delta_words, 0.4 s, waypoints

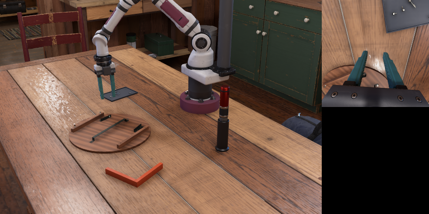R -239 692 1652, 5 100 -8, 92 -2 39, 39. Camera 1509, -1 41 91, 100 2 0

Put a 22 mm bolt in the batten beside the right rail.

R right 17 down 5 away 112 tipaway 4 cw 25 tipleft 2
